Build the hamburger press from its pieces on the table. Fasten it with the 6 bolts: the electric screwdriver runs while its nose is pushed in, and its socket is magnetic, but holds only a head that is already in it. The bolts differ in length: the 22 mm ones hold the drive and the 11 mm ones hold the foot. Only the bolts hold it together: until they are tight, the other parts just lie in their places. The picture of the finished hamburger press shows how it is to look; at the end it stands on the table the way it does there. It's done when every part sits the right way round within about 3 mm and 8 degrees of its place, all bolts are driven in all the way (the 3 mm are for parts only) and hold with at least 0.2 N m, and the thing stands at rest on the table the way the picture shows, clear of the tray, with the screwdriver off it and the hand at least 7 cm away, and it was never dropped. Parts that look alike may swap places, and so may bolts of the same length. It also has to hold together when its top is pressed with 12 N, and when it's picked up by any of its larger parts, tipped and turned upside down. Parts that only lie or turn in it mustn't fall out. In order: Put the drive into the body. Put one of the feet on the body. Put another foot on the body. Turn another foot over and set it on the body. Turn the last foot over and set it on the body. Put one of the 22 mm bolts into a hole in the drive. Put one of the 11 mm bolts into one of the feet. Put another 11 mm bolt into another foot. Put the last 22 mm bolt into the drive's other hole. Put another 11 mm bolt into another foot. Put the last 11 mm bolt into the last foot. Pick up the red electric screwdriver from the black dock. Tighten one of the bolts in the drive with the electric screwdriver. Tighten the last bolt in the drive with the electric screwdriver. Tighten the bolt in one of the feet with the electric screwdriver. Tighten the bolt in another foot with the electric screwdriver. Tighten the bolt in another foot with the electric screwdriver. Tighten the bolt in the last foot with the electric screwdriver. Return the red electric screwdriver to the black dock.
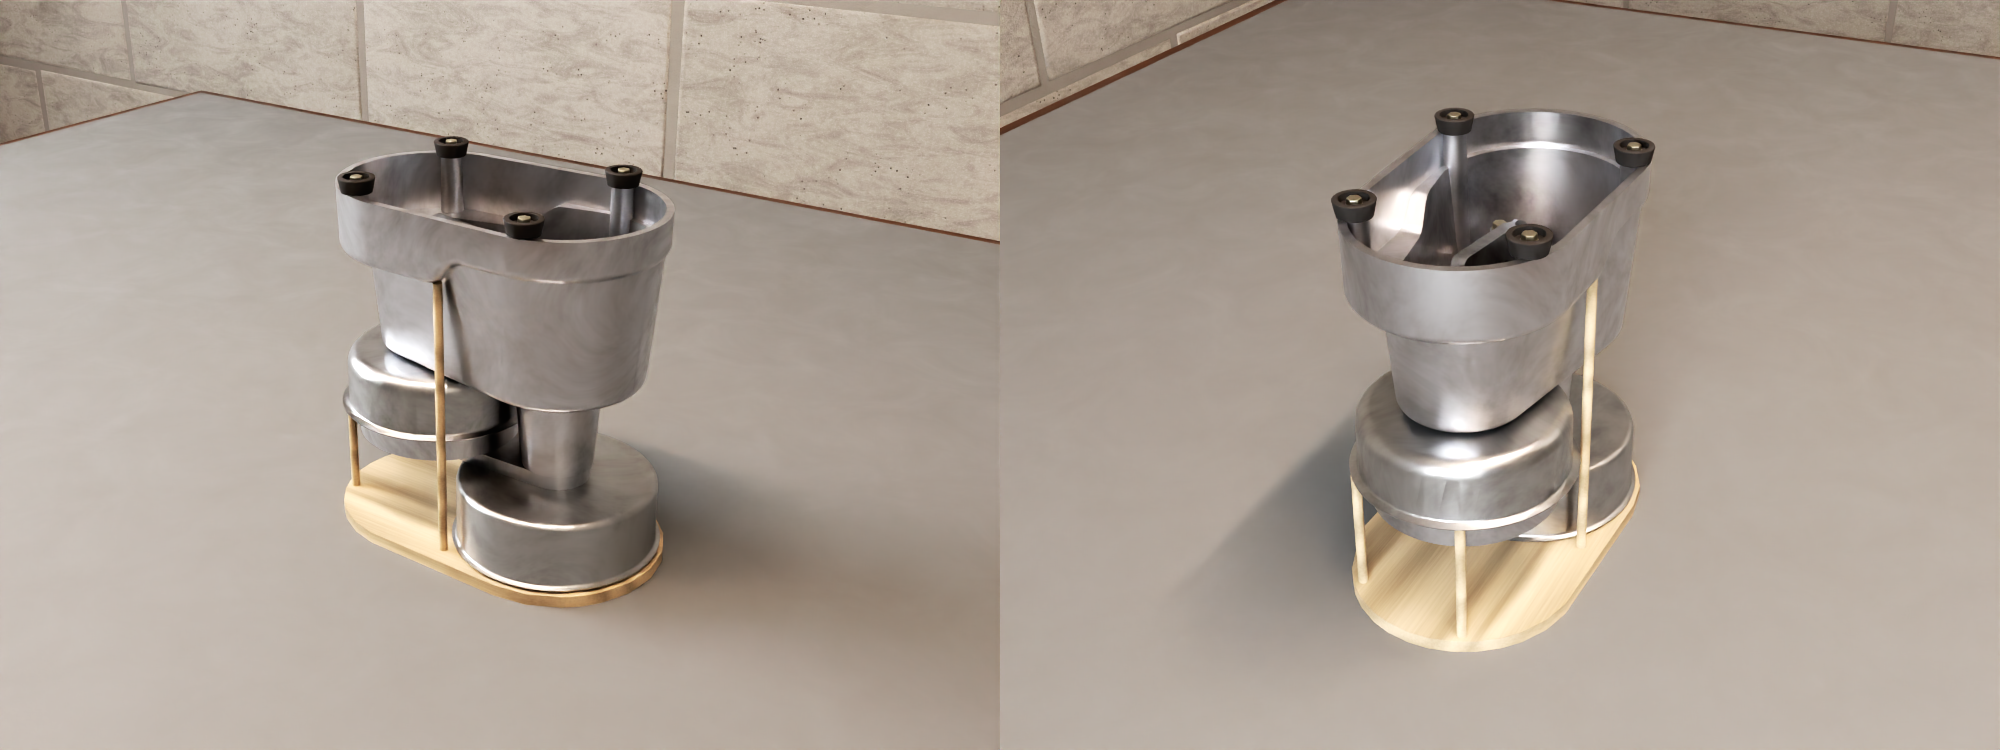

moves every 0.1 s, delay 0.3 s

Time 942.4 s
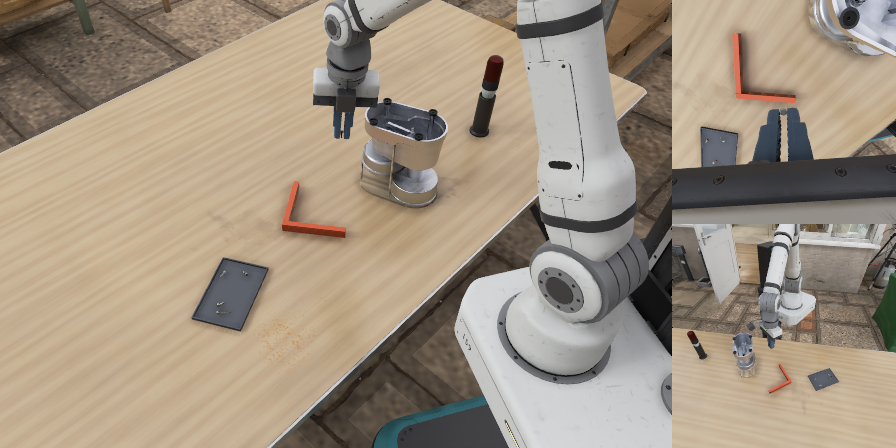C548 R506677470495600506600505501006e555564407

R513514517510495498500
R505511507505497499500
R501507501
hold
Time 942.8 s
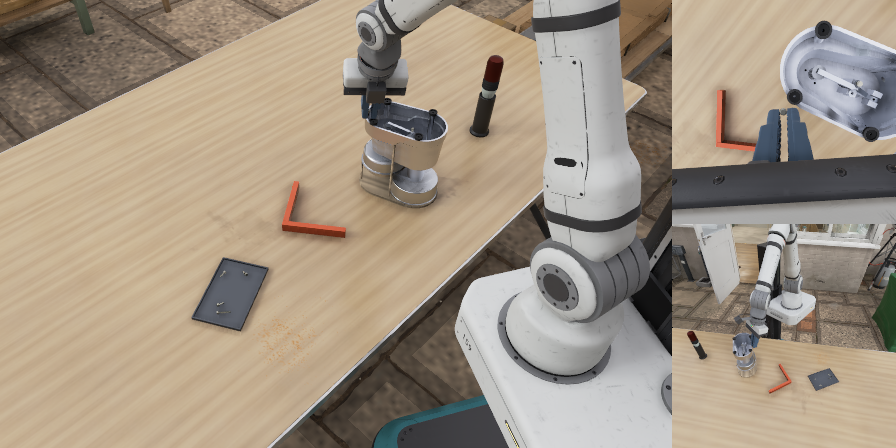C548 R519679485496596529600503506006e559563408

hold
hold
hold
hold
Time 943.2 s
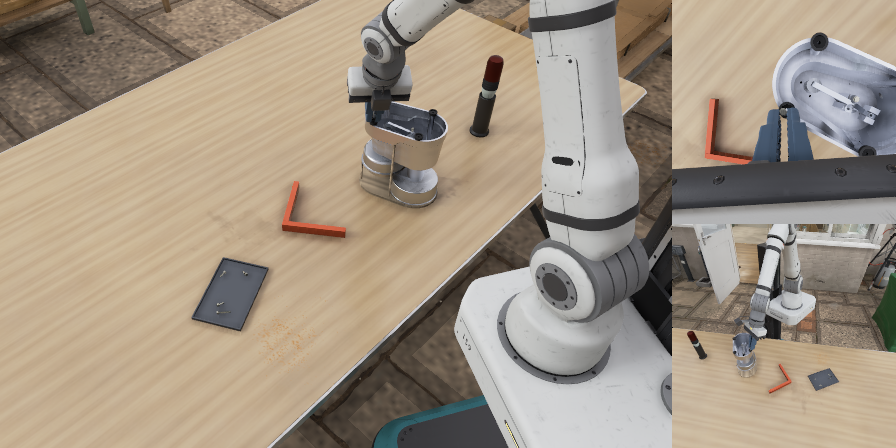C548 R520682486496594533600502509006e559564409

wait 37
R501501500
R502503500
R502504500
R501503500
R501502500
R501502500
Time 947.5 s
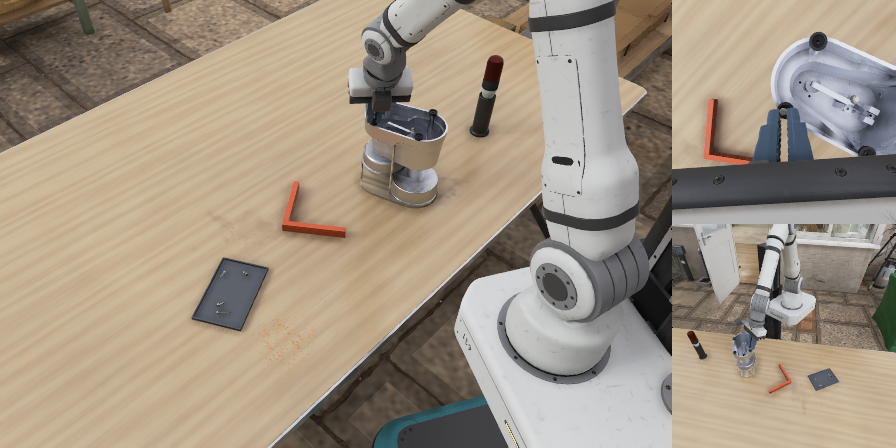C548 R520683486496594533600502509006e559564409

R500502500
hold
hold
R500501500
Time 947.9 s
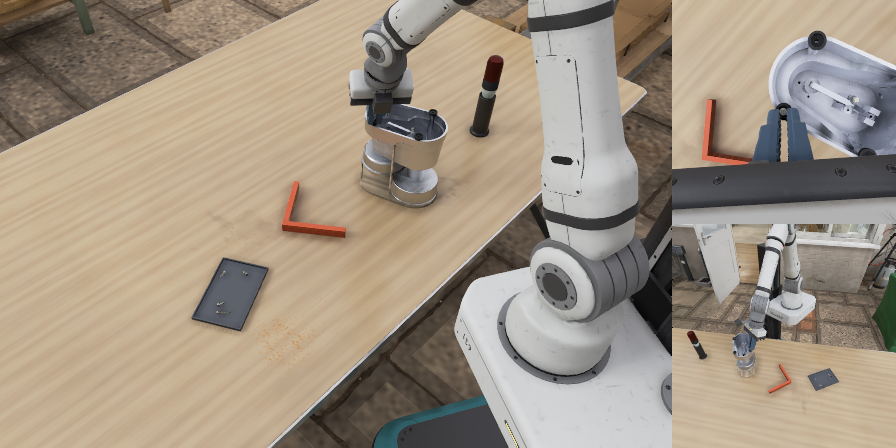C548 R521684487496594533600502509006e558564410

hold
hold
hold
hold
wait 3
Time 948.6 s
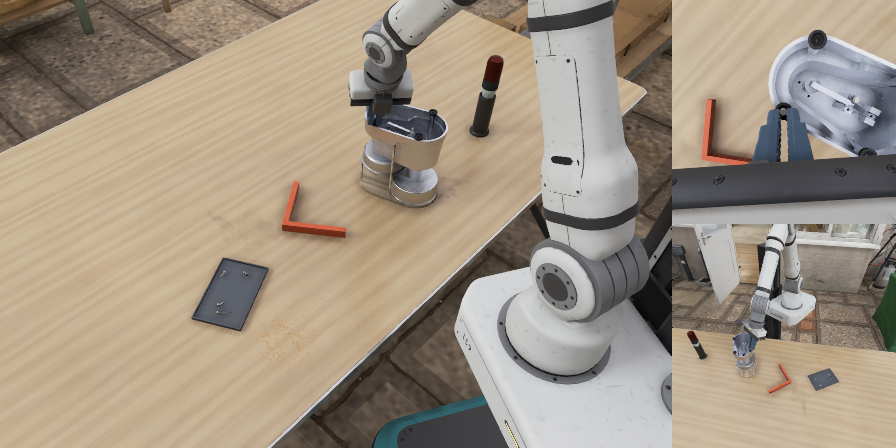C548 R521684486496594533600502509006e558565410

hold
hold
hold
hold
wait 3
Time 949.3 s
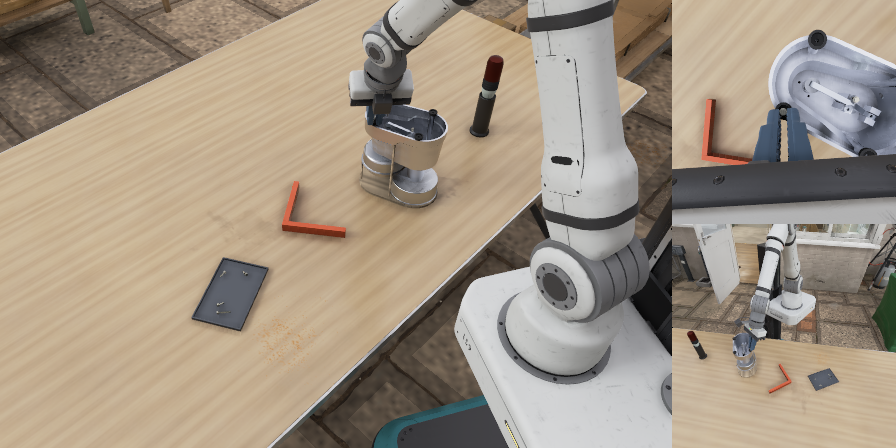C548 R521684486496594533600502509006e558565410

hold
hold
hold
hold
hold
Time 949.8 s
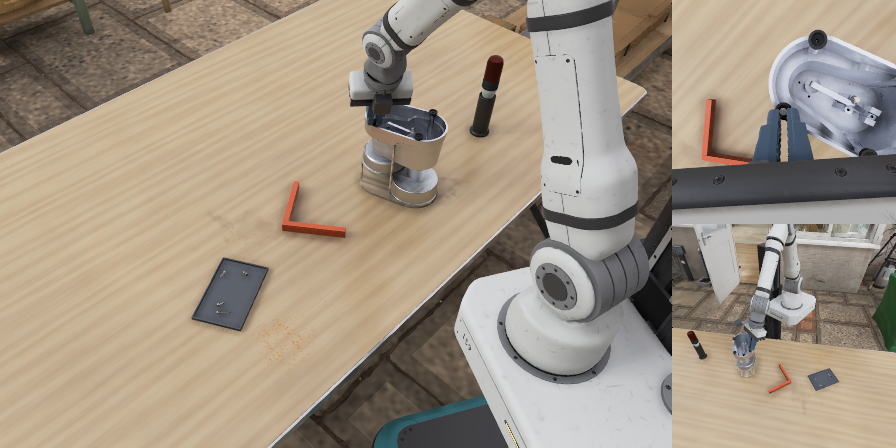C548 R521684487496594533600502509006e558565410

hold
R500501500
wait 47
R500500500501500500504
hold
R500500500500500500500
hold
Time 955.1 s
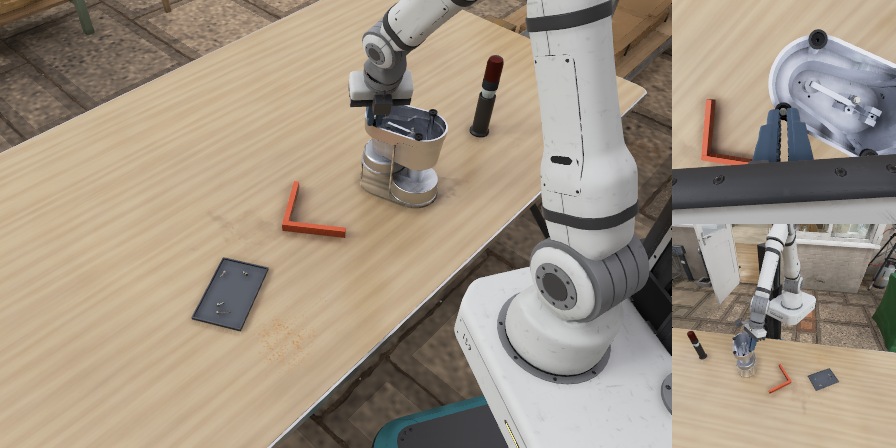C548 R521684487496594533600502509006e558565410

hold
hold
hold
hold
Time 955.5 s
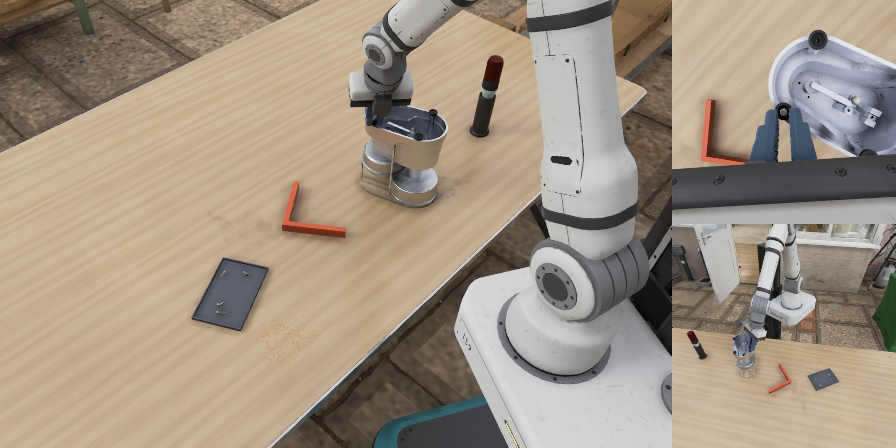C548 R521685487496594533600501509010e558565410

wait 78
R500498500
R500495500
R500489499499498499500
R500484499498496497500
R497483497497491493500
R494485493494486488500
R489489487492481485500
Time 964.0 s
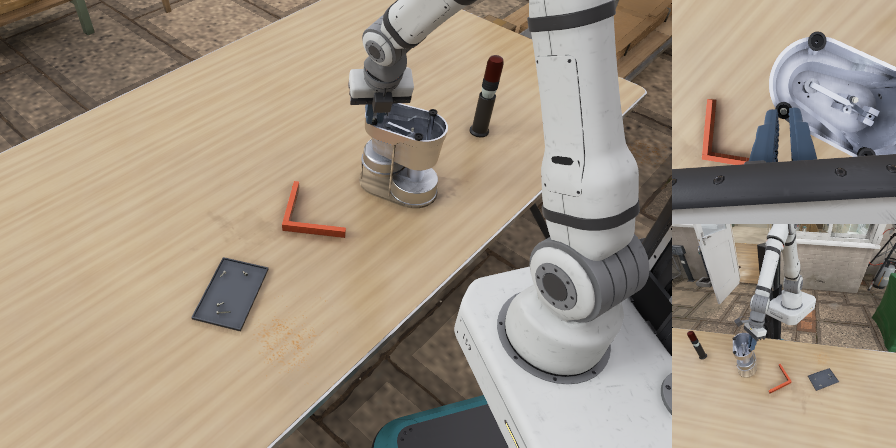C548 R521682486496594533600501510010e559564409

R484493481491478483500
R478497475491478482500
R471500470490478482500
R468504466490478483500
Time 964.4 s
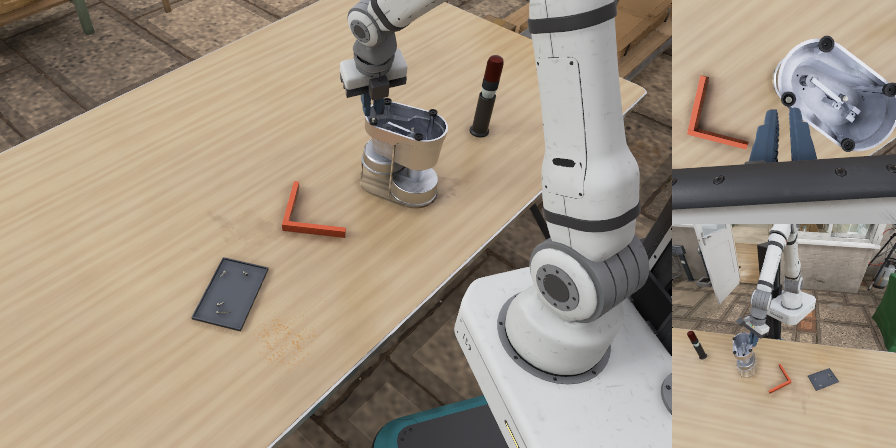C548 R518676483505597525595487529010e557564407

R467506464491479484500
R466509464492481484500
R466511464492482485500
R466513464492482486500
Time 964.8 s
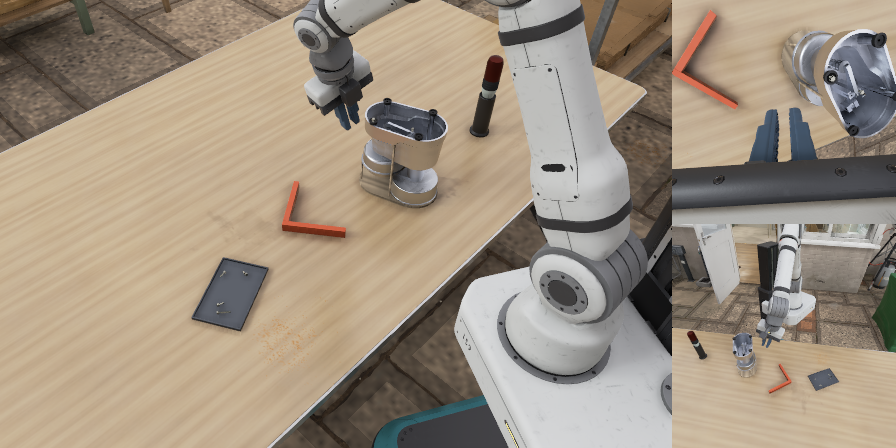C548 R507676471524596517574471560010e547567407

R467512464492483487500
R468513464493483487500
R467515464493483487500
R467517465493484487500
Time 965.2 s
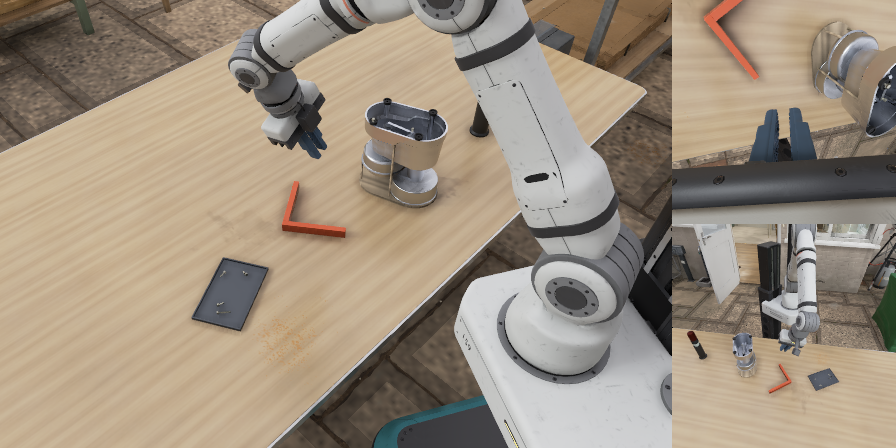C548 R492680456541590515547465581010e532574405

R468518465493484487500
R469519465493483487500
R468520465492483487500
R468523467492483486500
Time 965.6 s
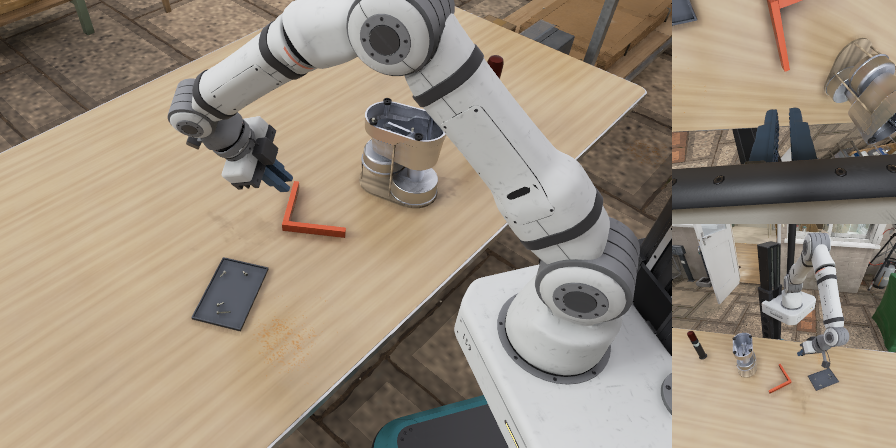C548 R478687440554582518518467593010e516585399

R468525470492482486500
R471528471492481485500
R474530472492480485500
R477534476492479484500
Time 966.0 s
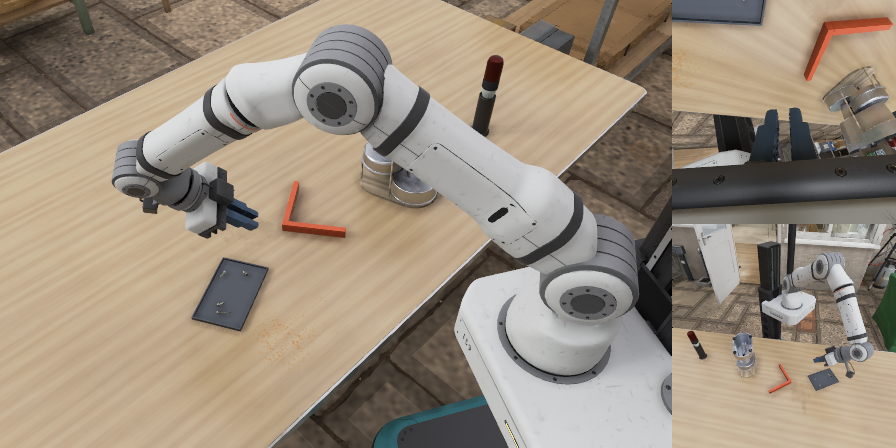C548 R464695425564573525488477597010e501600392

R480535479491479483500
R486537486491480485500
R491535492493483487500
R496527498496489492500
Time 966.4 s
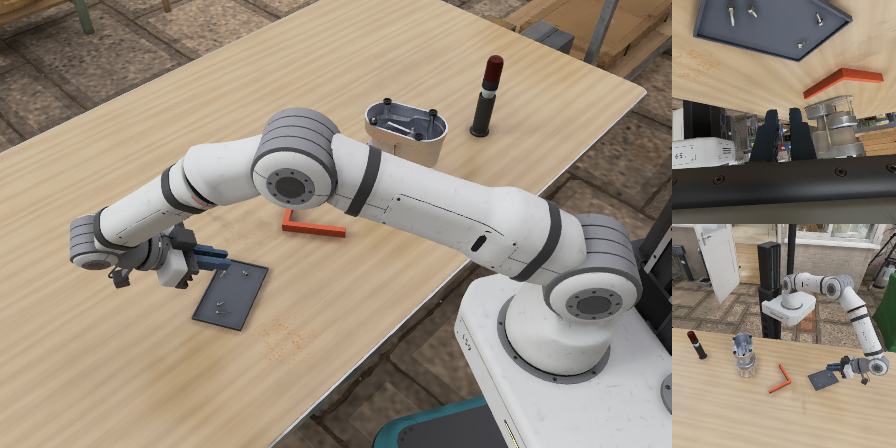C548 R454706415570562535461492592010e488622382

R498518500498494496500
R499508501
hold
hold
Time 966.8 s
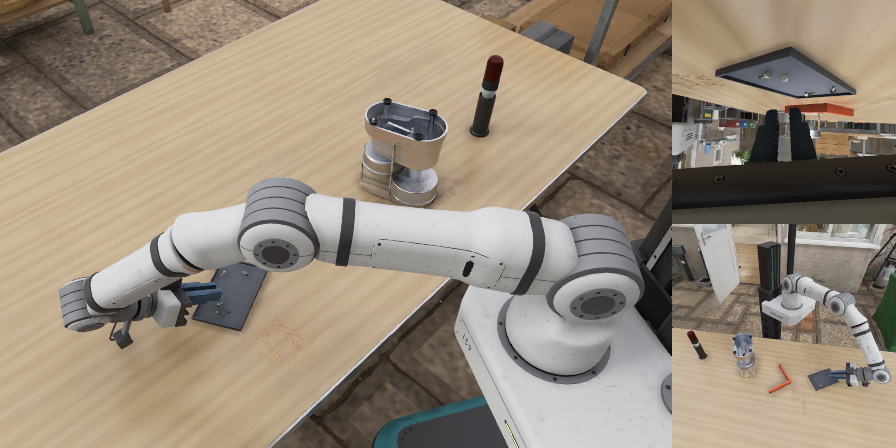C548 R448722409571551548438514577010e484641376

hold
hold
hold
hold
hold
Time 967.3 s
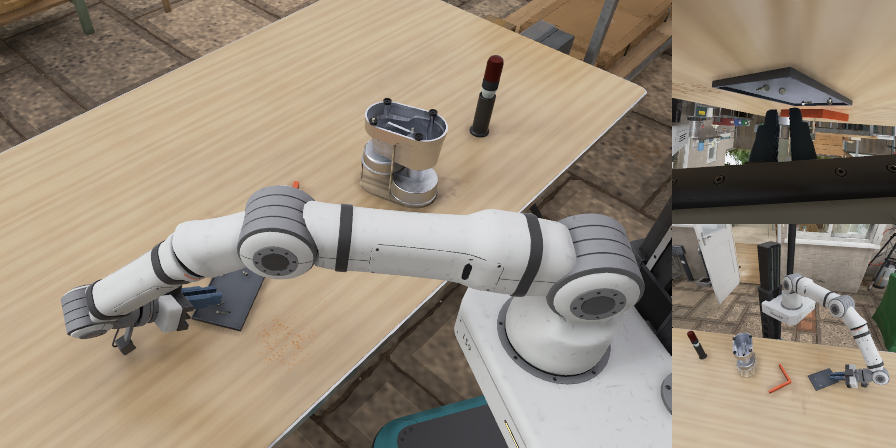C548 R448724409571550550436515576010e483643376

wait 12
R500500500
R501502500500501500500
R501503499500502500500
R501505499500503500500
R501505500500503500500
R502506500500503500500
R502505500
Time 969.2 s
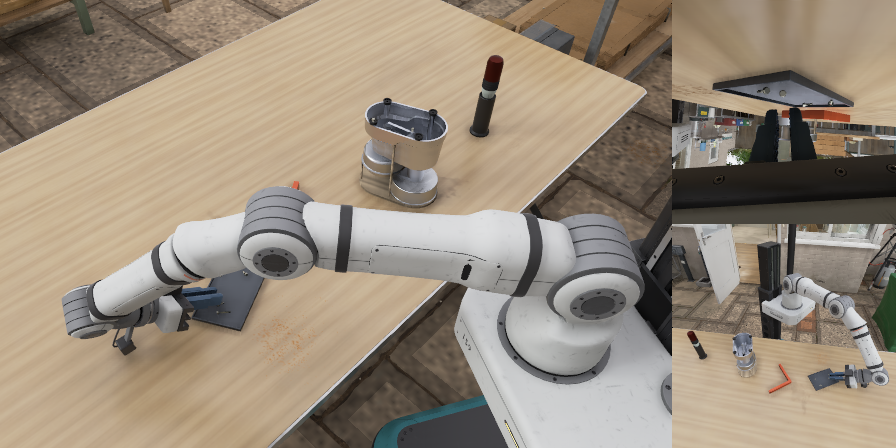C548 R448725409571550549437515577010e483644376

R501505500500502500500
R500504500
R500503500
R500502500
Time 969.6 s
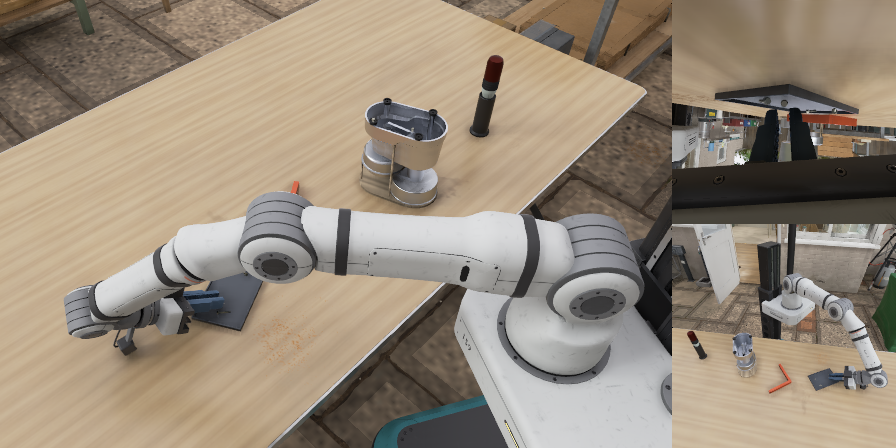C548 R449727409573550546440515579010e483647377

R500502500
hold
R500501500
hold
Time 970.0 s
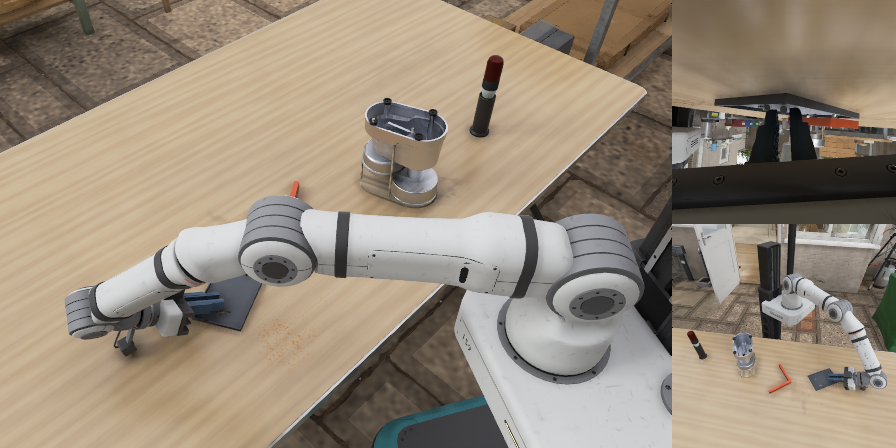C548 R448729409574550545442515580010e483649377

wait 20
R500500501
hold
R500500500500500500497
hold
hold
hold
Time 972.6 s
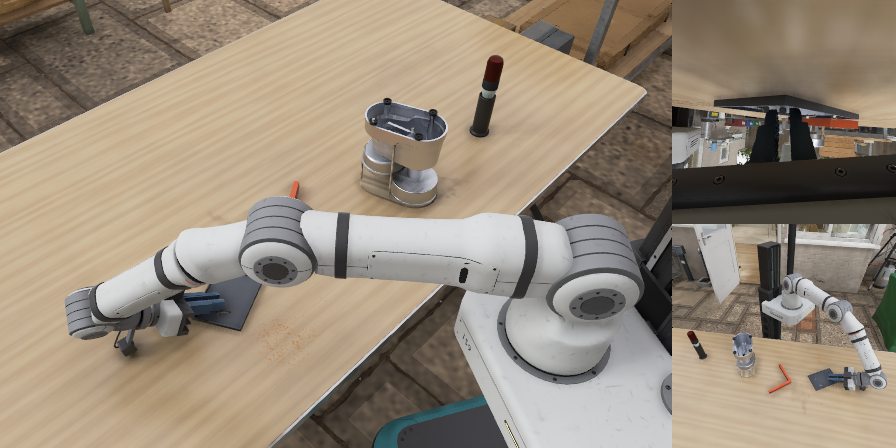C548 R448729409574550545442515580010e483650377

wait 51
R501498500
R501494500499500500500
R501487501498500501500
R503479502497500504500
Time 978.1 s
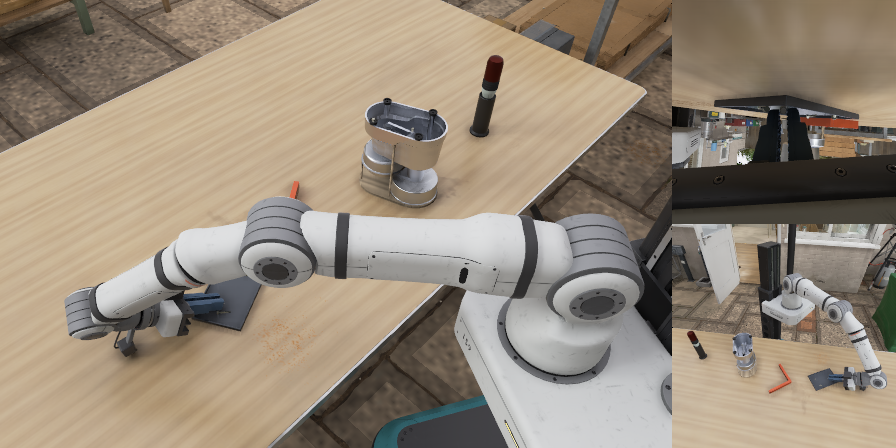C548 R448729409574550545442515580006e483650377

R506472504495500506500
R510468507493500508500
R515468510492501509500
R520468514491501510500
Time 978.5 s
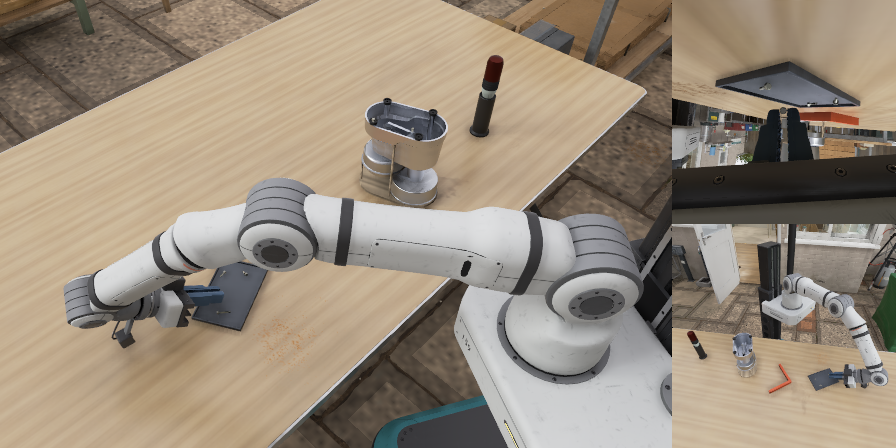C548 R449723410572554543441515579006e484642378

R524470517491501510500
R527471520492501510500
R530472522493501510500
R533473524493501510500
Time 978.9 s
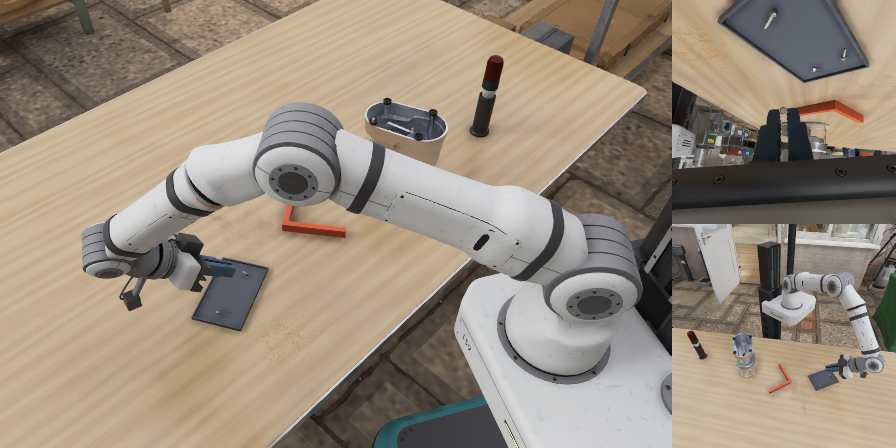C548 R455711414565566537439517578006e491616383

R536474526493502510500
R538477526493502510500
R538479526493501509500
R539479527494501509500
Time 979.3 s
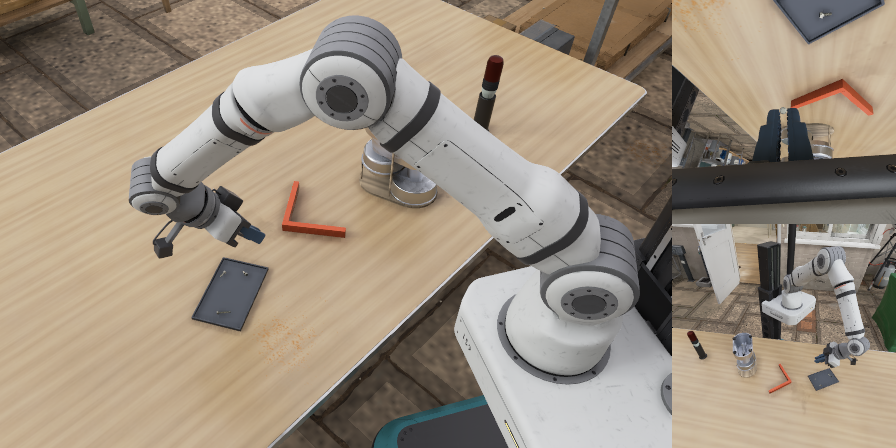C548 R468699423555579528438516577006e505593390

R538480528494502509500
R538482529494502509500
R538484530495501509500
R538485530495501510500
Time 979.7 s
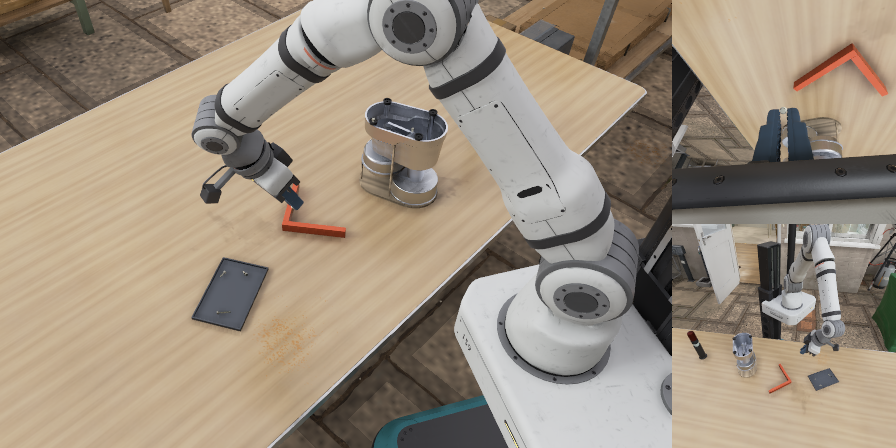C548 R486689436542589517437515576006e523577396

R539485530495502510500
R539487529494502510500
R539490528494502510500
R541492527495503511500
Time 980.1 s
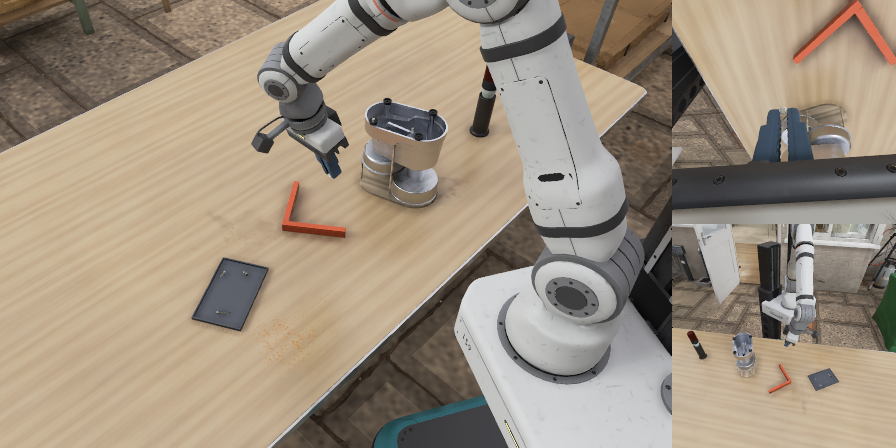C548 R503682449528595509437512576006e541567400

R542494527495503511500
R541495528494503512500
R539496528494503514500
R539498527493504516500
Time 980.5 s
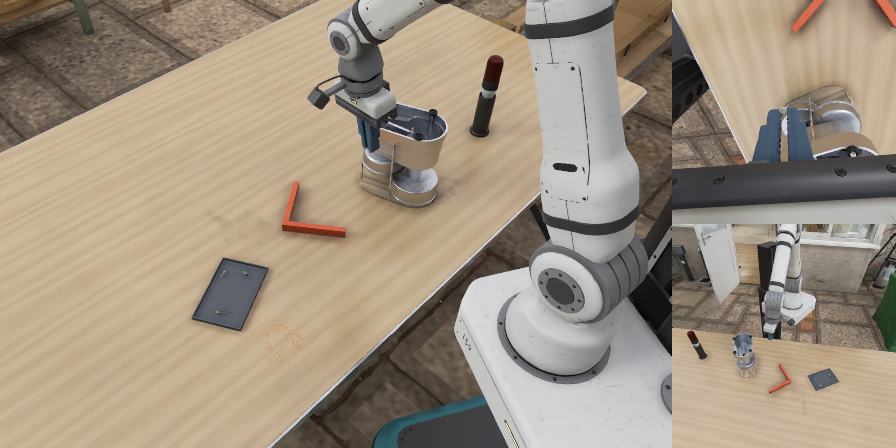C548 R518678459515599501438509578006e556563403

R535502524493505517500
R527509520493505517500
R518513514494504515500
R509513506497502509500
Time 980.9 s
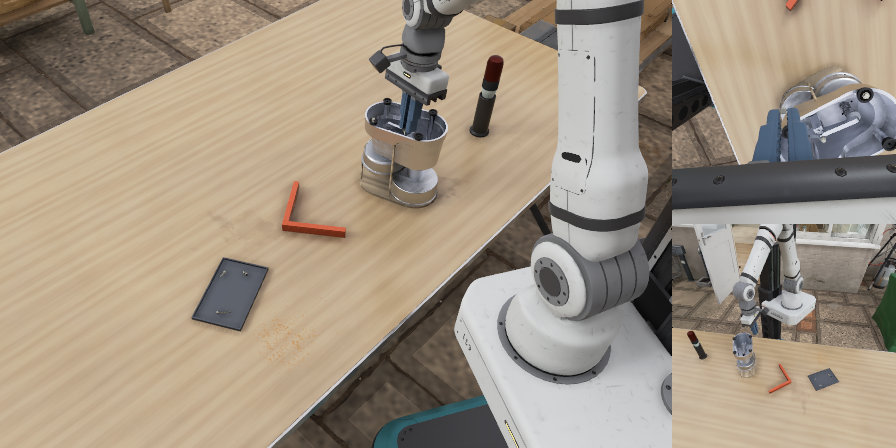C548 R537677472491599489441504581006e567562409

R502509502499501503500
R499505499
R500501500500500500500
hold
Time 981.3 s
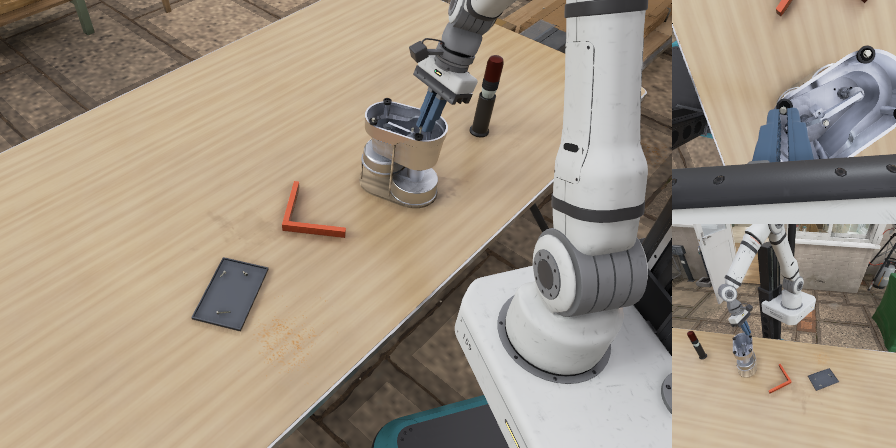C548 R544682477473595483445499583006e573565418

hold
hold
hold
hold
hold
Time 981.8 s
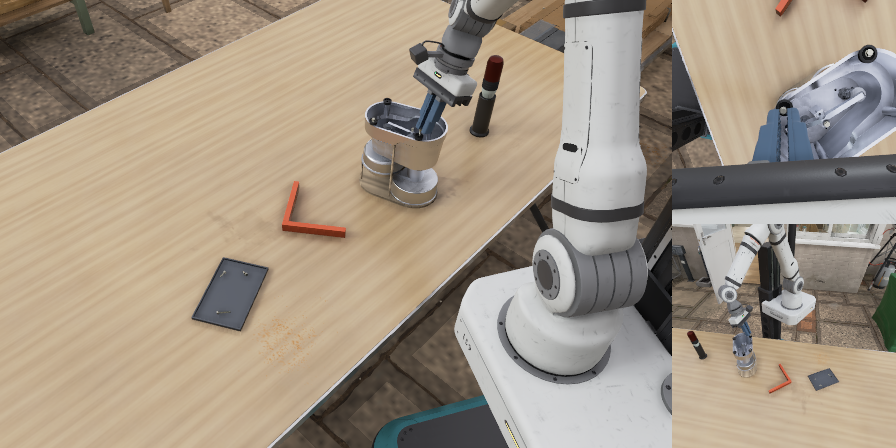C548 R544682477473595483445499583006e573566418

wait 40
R499501500
R499502500
R499503500
R499503500
R500502500
R500502500
hold
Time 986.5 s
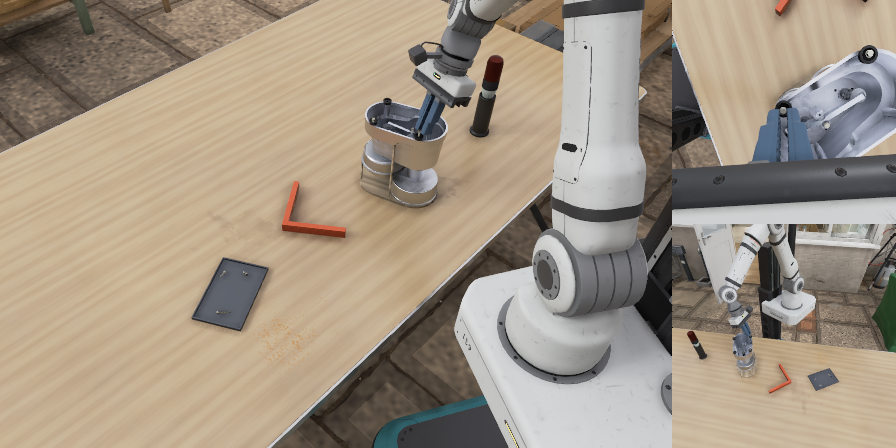C548 R543683477473595483445499583006e573566419

hold
hold
hold
hold
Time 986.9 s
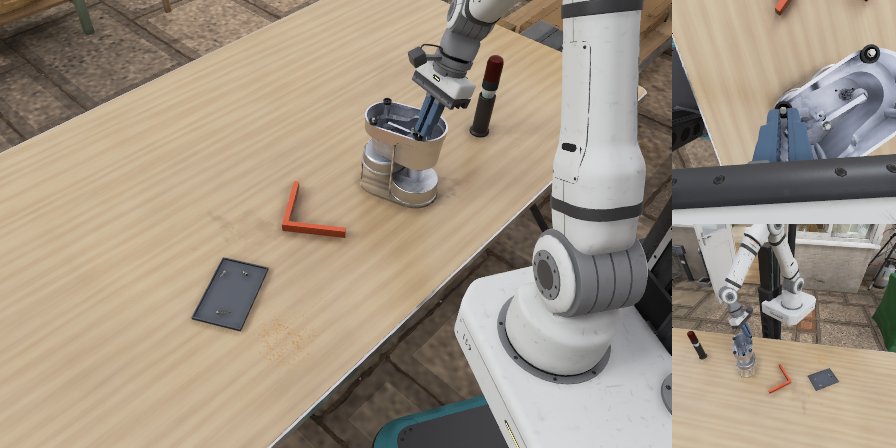C548 R543684477473595483445499583006e573566419

hold
hold
hold
hold
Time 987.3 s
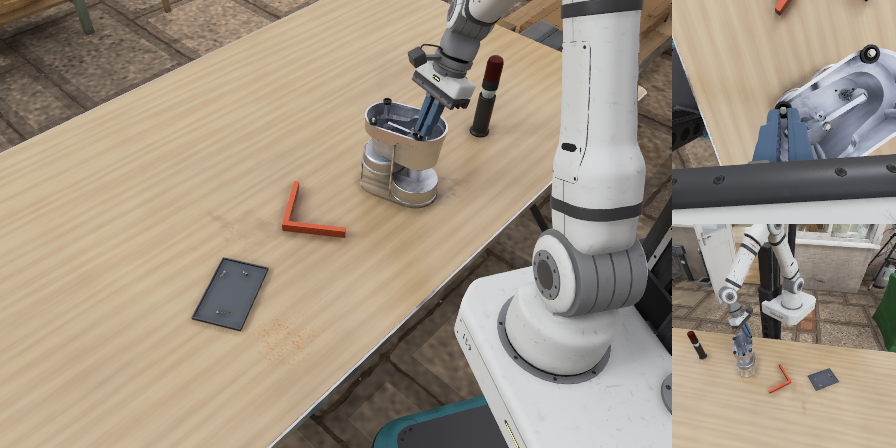C548 R543684477473595483445499583006e573566419

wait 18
R500501500
hold
R500501500
R500501500
hold
hold
hold
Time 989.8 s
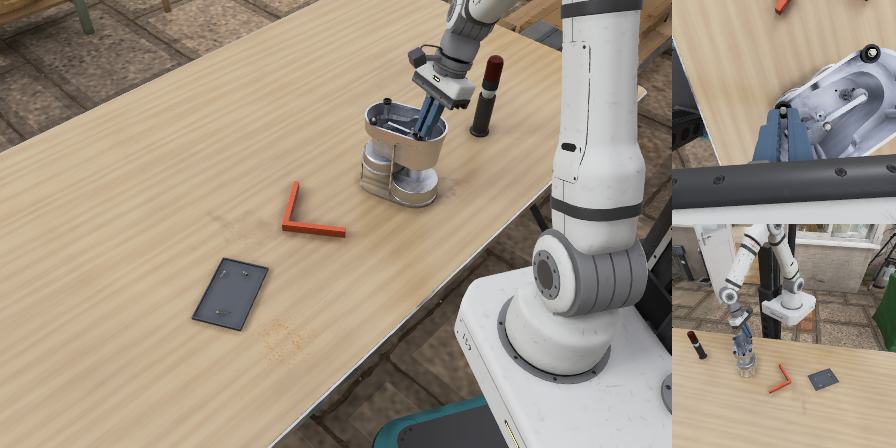C548 R543684477473595483445499583006e573566420

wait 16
R500500500500500500504
hold
hold
hold
hold
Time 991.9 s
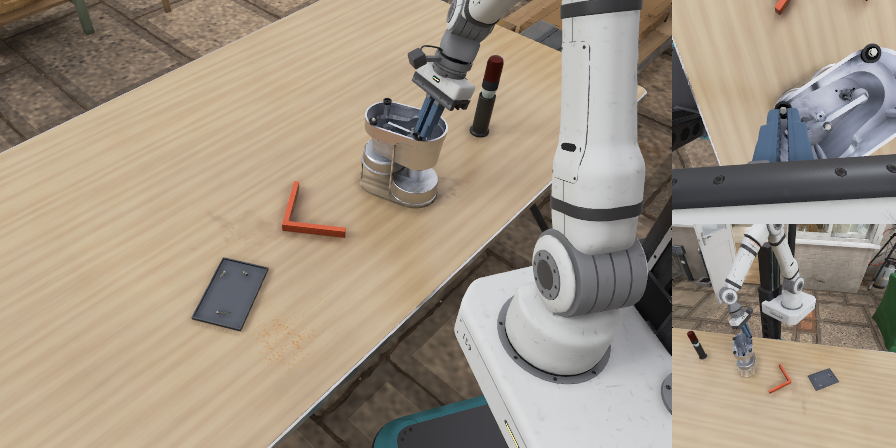C548 R543685477473595483445499583010e573566420

hold
hold
hold
hold
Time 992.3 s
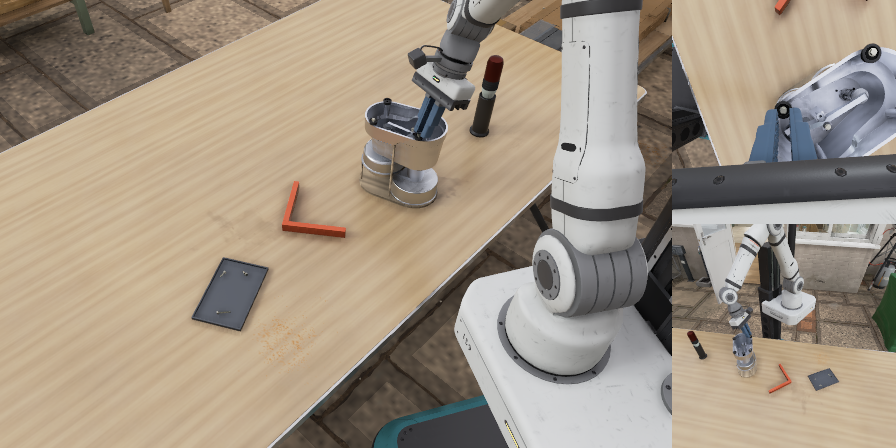C548 R543685477473595483445499583010e573566420

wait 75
R500497500
R499494500
R498487499501501499500
R497482499502501496500
R489481497504503490500
R478484496505505485500
R465490492506505483500
